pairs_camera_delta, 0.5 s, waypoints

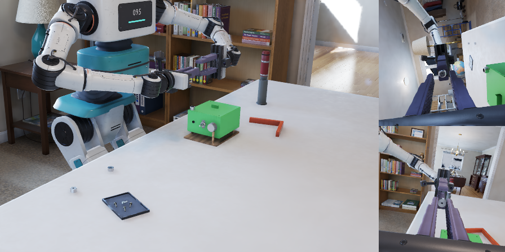R 12 -193 1690, 51 -27 82, 86 19 -47, 17. L 37 -208 1729, -52 27 -81, -3 94 33, 34. Camera 615, 3 -94 -34

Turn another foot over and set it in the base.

R: grip=-17 | L: position x=-11 y=+6 z=-18 rotation rx=-0.3 ry=-0.1 rz=+0.3 grip=-6
